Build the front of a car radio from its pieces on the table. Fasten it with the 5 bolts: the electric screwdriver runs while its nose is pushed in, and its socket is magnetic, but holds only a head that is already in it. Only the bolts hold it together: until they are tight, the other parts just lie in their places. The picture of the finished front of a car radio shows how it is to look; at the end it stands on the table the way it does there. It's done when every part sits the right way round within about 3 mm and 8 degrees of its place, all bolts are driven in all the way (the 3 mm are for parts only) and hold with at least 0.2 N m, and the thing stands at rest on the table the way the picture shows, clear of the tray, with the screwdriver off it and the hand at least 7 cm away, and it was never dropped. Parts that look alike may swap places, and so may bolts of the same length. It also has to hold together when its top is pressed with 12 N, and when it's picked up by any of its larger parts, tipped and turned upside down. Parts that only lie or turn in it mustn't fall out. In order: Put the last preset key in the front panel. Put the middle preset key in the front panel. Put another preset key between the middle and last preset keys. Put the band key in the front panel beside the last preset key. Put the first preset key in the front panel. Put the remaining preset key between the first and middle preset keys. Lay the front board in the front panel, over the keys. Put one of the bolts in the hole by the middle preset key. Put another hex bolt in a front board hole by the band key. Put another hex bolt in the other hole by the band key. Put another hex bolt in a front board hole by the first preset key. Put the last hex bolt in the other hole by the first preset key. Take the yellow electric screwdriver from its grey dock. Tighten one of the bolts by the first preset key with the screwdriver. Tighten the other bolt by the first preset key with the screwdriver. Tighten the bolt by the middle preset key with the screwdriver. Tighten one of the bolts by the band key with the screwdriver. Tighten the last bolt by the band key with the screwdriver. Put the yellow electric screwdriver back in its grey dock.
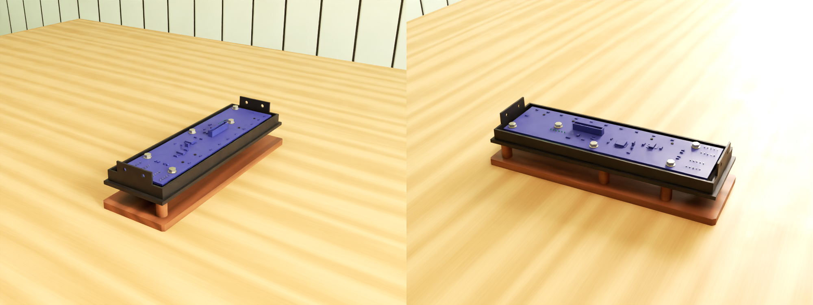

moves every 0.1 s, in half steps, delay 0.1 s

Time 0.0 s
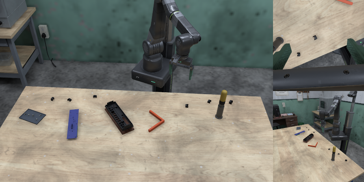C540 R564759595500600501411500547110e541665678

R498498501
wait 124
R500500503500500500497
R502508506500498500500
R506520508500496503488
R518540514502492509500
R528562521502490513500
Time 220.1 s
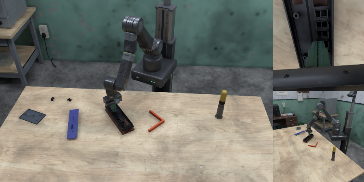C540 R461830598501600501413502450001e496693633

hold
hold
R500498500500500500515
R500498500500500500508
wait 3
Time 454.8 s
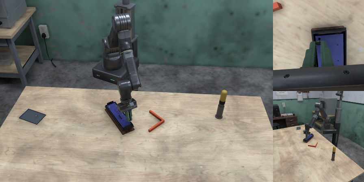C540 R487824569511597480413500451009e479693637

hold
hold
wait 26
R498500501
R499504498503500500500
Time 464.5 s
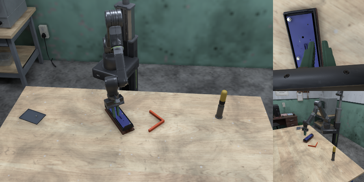C540 R465816572508599486411500454014e468687641

R396486525505506504500
R397490522505506504500
R396492520505506504500
R396492520505508504500
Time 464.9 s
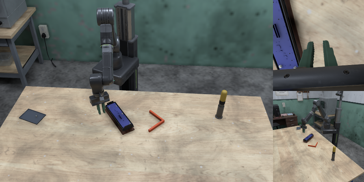C540 R442813577505599489409500458018e456685642

R397494522504508502500
R397496522504508502500
R397498522504508502500
R398500524504508502503
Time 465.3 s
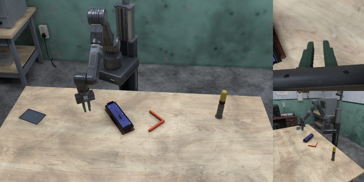C540 R419813581504600492407501463018e445685643

R398504524503508500500
R400508522503508500500
R400510522503506500496
R397510522503506500500
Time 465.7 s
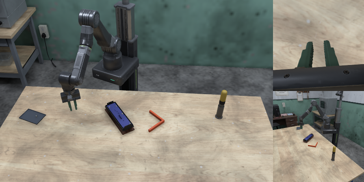C540 R397814586503600494405502469021e432688643

R395512523503506500500
R397514522501506502506
R400516522501504502500
R401516524501504502500
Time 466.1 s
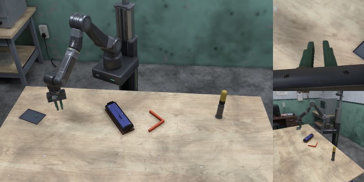C540 R374817590503600496404502473017e419693642

R400520522501504502500
R400526520500504503500
R400528520
R400528520498502501504
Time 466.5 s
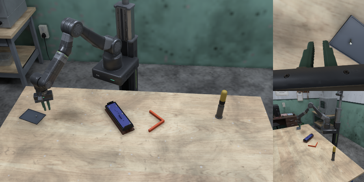C540 R352822595503600496403502475017e406701642

R413530517
R434532515500500503500
R460534510
R481534504
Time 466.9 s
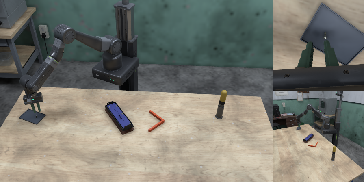C540 R334829598502600496403501476021e394711642

R496530501
R500518500
R500510500
R500502500498500501503
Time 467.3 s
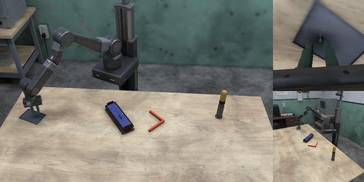C540 R333835598502600496403501476021e391716640

R503498500
hold
hold
R501498502500500500494
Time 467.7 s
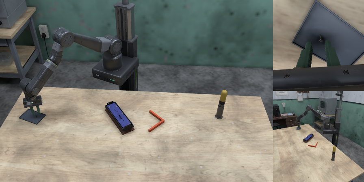C540 R333836598502600495403500476024e391716640

hold
hold
R503498500500500500505
hold
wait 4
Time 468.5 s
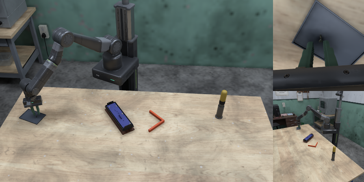C540 R333836598502600495403501476019e391716640

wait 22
R498500501500504500500
R497502500500508500500
R496504501500508500500
R497504502500508500500
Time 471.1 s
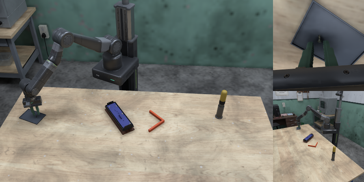C540 R332836598502600495402501479019e390716640

R498506501500506500500
R500508500
R501508502
R501508502
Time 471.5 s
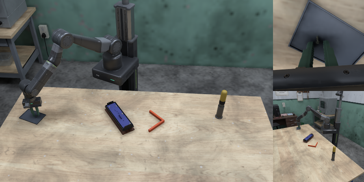C540 R332838598502600495402501482019e389718640

R503508500
R502508499
R503506500
R503498500
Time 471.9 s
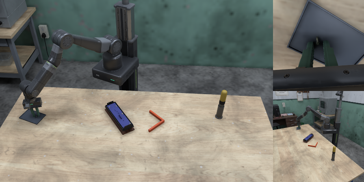C540 R332839598501600495402501482018e389719639

hold
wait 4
R503498500500500500482
hold
hold
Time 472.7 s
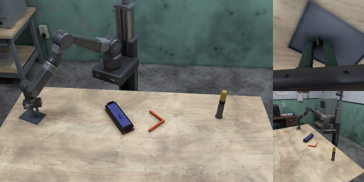C540 R332839598502600495402501482019e389719640

hold
hold
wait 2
R501494502
R501490502
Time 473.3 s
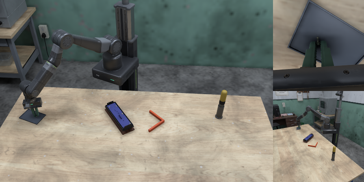C540 R332839598502600495402501482009e389719639

R501482502
R501478502
R501484502
hold
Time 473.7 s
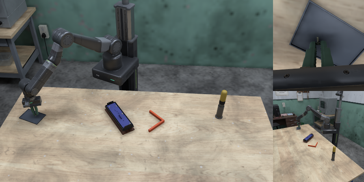C540 R332835598502600495402501482009e390717640

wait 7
R501496502
hold
hold
hold
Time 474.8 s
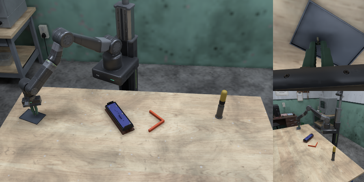C540 R331835598502600495402501482009e390716641

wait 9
R503492500
R503482500
R513468500501498502500
R530458497506494501500
R557454493514488502500
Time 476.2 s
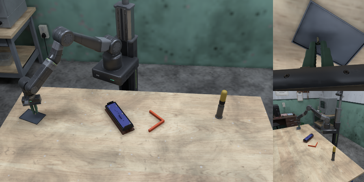C540 R332832598501600495402501482009e391714641

R582458486521482502500
R595462484524478502500
R598468484525476504500
R599470486524474505500
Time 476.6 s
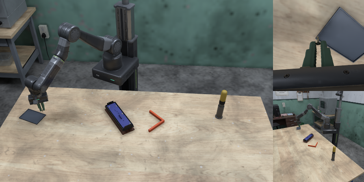C540 R348823596500600509405502470009e403706638

R602472486525474506500
R602474486524472509500
R599476486523472510500
R595478487523472510500
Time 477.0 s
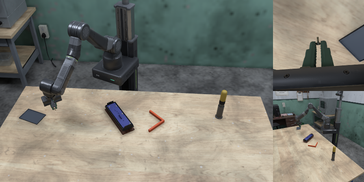C540 R370817592490596526412504452009e419701633

R593480488523474510500
R593484488521474514500
R593488488519472516500
R590490487519472516500
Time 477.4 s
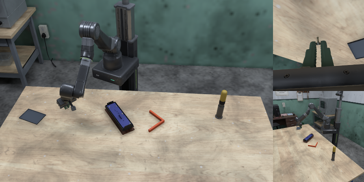C540 R390813589475589538424506436009e436700629

R588492487518472517500
R586492485516472518500
R585490487516474518500
R583492488514474519500
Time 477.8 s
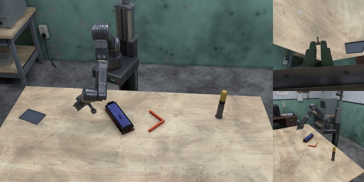C540 R410811586455579542438507421009e452701626

R585494487513472520500
R586496485511472522500
R586500485510472523500
R588504487508472524500
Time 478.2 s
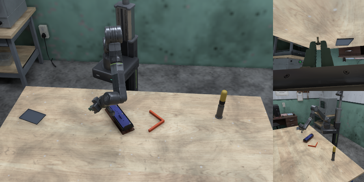C540 R429810583435566538455507411009e469705624

R588504487507472522500
R588504487505472524500
R589506489504472525500
R593510491499472526500
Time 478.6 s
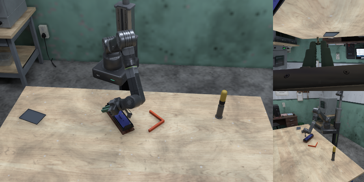C540 R448811579417550525474505404009e487712624

R596510491496474525500
R587514490497476522500
R572520489496480518500
R547526493497486512500
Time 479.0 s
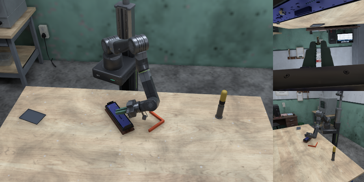C540 R469813576406534507493501400009e504722626

R523530498498492507500
R507526500
R502518499
R500510500
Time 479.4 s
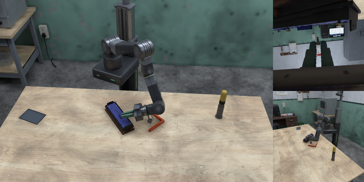C540 R476819575404528500500499400009e510730626

R498504501
hold
hold
hold
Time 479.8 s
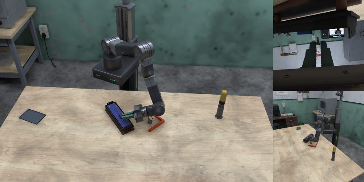C540 R476821575404528500500499400009e511732625

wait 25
R498500501
R500504500
R500506500
R501508502502500499500
R501506502
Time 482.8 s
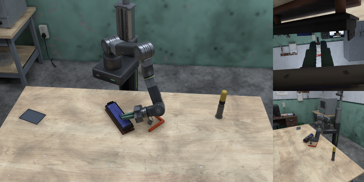C540 R476822574404528500500499400009e511733625

R501506502
R500506503
R500504503
R498504501
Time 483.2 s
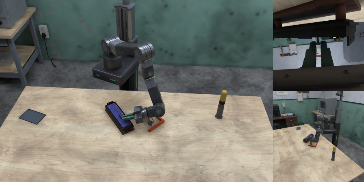C540 R476824574404528500500500400009e511734624

R498506501
R498508501
R498506501
R498504501
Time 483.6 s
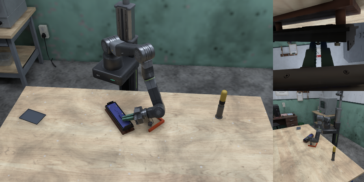C540 R476825574404528500500500400009e511735624

hold
hold
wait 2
R498498501500500500515
R498498501500500500505
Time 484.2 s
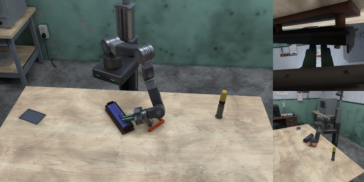C540 R476826574404528500500500400009e511736624

hold
hold
hold
hold
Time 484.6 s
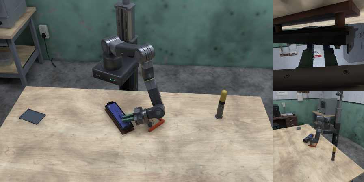C540 R476826574404528500500500400024e511736624

hold
hold
hold
hold
